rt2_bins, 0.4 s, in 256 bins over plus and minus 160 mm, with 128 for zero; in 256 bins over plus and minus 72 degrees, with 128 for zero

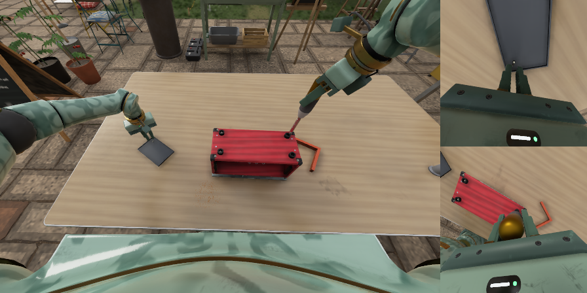R 468 -245 326, 27 22 -94, 63 -77 0, 34. L 555 333 32, 0 0 -100, -49 87 0, 11. Base. Head 0 57. Camera 140 0 591, 54 0 -84, 0 -100 0

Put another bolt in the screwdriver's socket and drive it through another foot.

0 129 129 125 128 128 128 200 128 128 128 128 128 128 229 128 128 128 128 128
